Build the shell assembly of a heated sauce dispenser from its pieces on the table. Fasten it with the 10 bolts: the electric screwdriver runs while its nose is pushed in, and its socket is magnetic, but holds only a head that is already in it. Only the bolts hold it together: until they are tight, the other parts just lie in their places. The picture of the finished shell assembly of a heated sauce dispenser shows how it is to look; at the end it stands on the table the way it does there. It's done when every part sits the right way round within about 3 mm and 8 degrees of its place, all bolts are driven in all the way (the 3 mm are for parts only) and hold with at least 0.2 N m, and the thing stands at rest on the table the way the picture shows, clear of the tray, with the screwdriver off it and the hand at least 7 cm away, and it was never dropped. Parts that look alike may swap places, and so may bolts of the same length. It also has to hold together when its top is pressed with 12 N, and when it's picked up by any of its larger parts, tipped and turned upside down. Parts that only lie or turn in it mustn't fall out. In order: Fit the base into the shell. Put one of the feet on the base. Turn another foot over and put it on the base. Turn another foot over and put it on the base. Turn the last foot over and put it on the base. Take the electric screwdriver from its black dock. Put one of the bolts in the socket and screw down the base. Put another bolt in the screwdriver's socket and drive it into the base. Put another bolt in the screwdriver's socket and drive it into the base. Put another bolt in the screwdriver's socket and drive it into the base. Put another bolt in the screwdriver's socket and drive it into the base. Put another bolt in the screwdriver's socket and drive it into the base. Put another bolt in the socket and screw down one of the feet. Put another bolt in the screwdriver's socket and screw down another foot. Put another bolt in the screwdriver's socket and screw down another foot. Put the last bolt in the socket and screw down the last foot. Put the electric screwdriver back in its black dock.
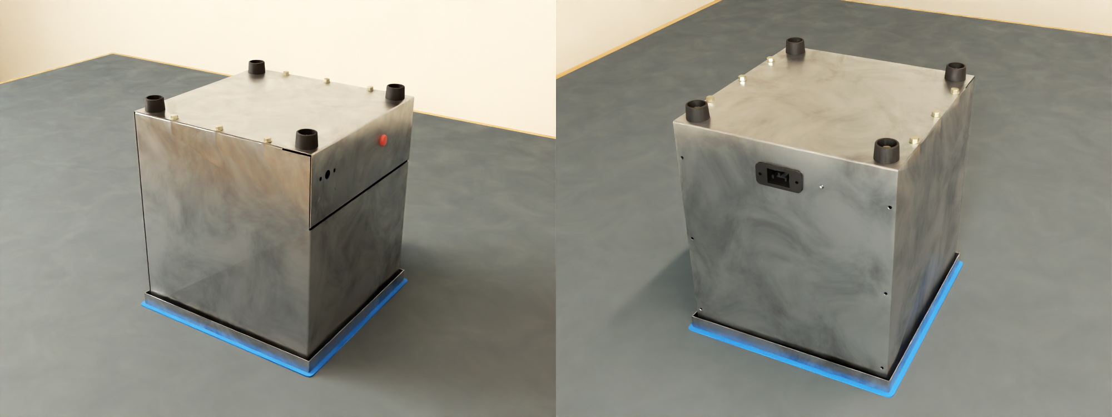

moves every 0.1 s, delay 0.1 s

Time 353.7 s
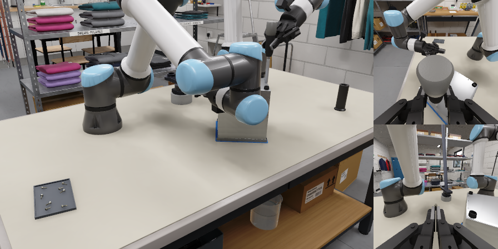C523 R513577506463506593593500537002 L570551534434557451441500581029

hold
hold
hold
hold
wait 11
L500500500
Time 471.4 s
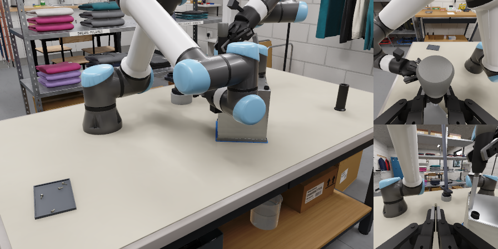C523 R512578506464506593593500536002 L529550526434557451441500581029

hold
hold
hold
hold
hold
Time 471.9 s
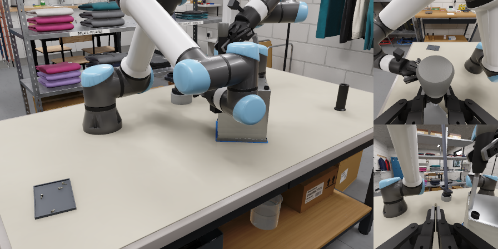C523 R512578506464506593593500536002 L529550526433557451441500581029

hold
hold
hold
hold
hold
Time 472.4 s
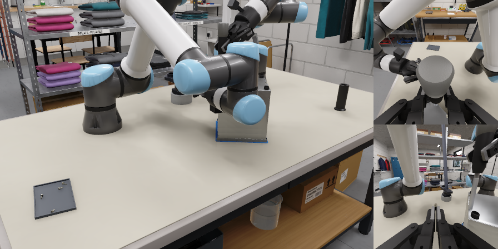C523 R512578506464506593593500536002 L529550526434557451440500580029

hold
hold
L501504500
L501505500
hold
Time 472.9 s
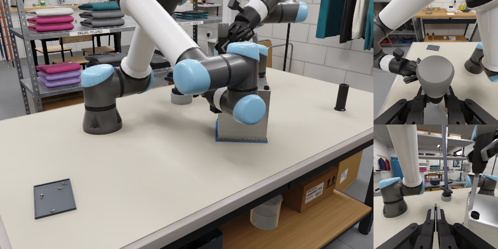C523 R512578506464506593593500536002 L529551527433556451441500581029

hold
L500504500
hold
hold
hold
hold
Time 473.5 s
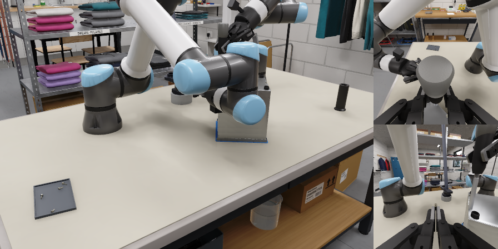C523 R512578506464506593593500536002 L529551527433557451441500581029

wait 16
L500499500
L500490499
L494482495
L484474485
L475474476
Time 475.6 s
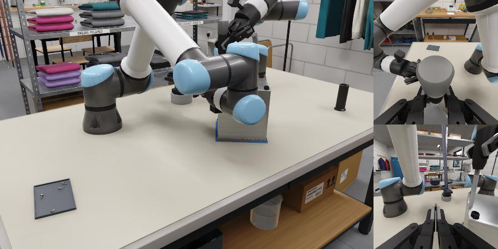C523 R512578506464506593593500536002 L528547526434557452441500581029

L471480470
L471486470
L475490474
L482495482
L490502490
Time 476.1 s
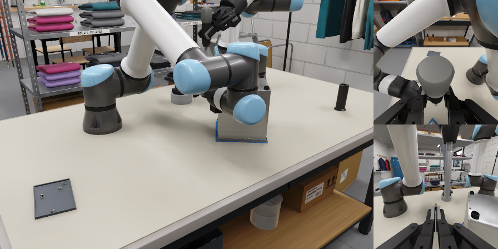C523 R512578506464506593593500536002 L514538511434558452441500581029

L496506495
L498506498
L499504499
L500503500
L500502500
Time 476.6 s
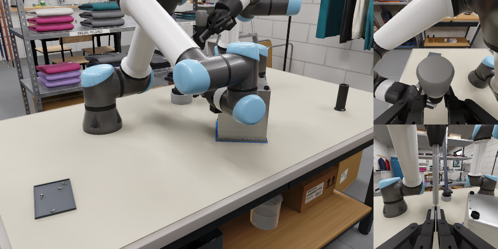C523 R512578506464506593593500536002 L510540508434557452441500581029

L500502500
hold
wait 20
L500502501
L500503501
L500504500
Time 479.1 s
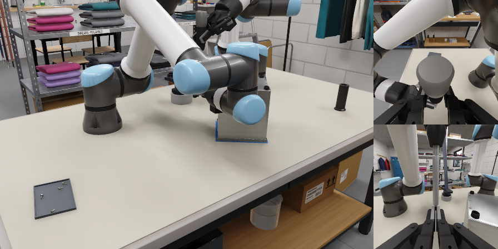C523 R512578506464506593593500536002 L511540509434557451441501581029

L499505500
L499505500
L500504499
L500504499
hold
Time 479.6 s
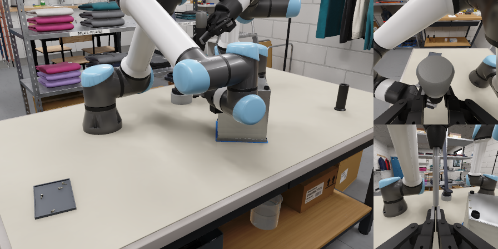C523 R512578506464507593593500536002 L510541508434557451441501581029

L500501500
L500499500
L500499500
hold
hold
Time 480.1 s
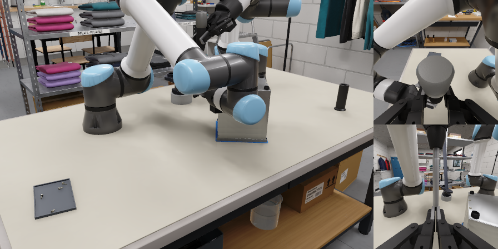C523 R512578506464506593593500536002 L511541508434557452441500581029

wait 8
R500499500501500500514
R500499500501500500504 L500500500
L500499500
hold
hold
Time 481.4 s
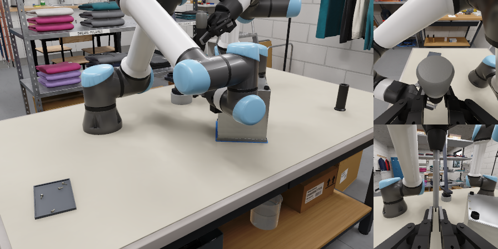C523 R512577506464506593593500536010 L511541508434557452441500581029

L500498500
hold
R501502493499500501500 L503493502
R501504483498501502500 L508486506
R494506475494502504500 L520485513
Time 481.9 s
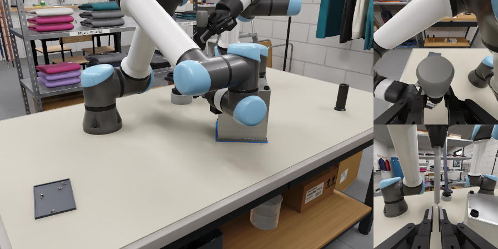C523 R512578504464506593593501536010 L511539509434557452441500581029

R483508473490504508500 L533492522
R476510473488506510500 L542498527
R474512475487507511500 L547503528
R477511478487507511500 L548505527
R478510479487507511500 L548504527
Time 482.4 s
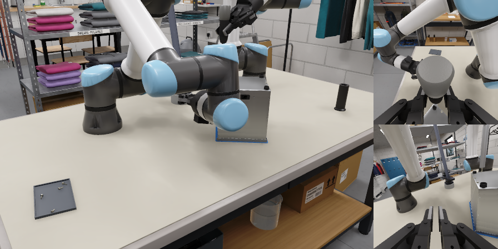C523 R502583490471519594594523524010 L532537521434556451441500581029

R480509481487507510500 L545504527
R481509483487507511500 L545503528
R481509484487508511500 L544503529
R482509485488509511500 L543503529
R483508486488509511500 L539505527
